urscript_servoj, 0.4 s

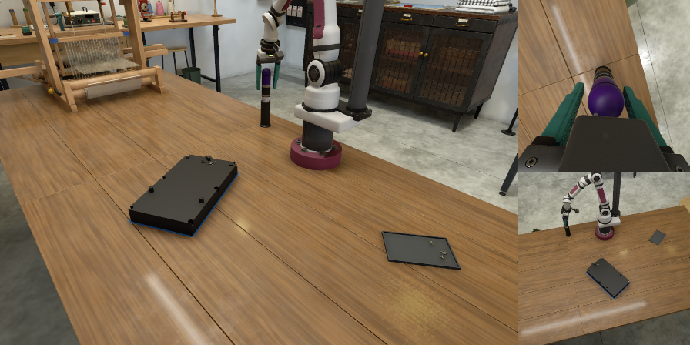R joints 98 5 131 -16 38 12, -56 -313 167, -8 -18 -98, -91 41 0, 56. Camera 803 615 538, -57 -64 -52, -75 66 1
servoj([1.7028, 0.0840, 2.2928, -0.2805, 0.6662, 0.2035])
rq_move(77)

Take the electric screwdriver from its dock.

servoj([1.7143, 0.1668, 2.2938, -0.2630, 0.5567, 0.2376])
